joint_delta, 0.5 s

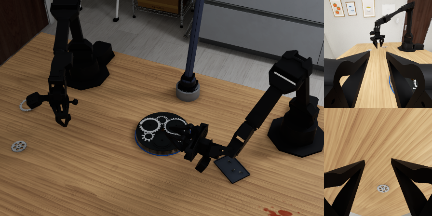R joints 23 11 104 -5 68 75, 412 -334 85, -1 -9 -100, 77 64 -7, 50. L joints 25 20 109 107 71 43, 415 103 203, 0 -100 1, -100 0 -10, 30. Camera 1323 502 1231, -66 -31 -68, -41 91 -1

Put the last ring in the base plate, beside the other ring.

R324454567518467247500
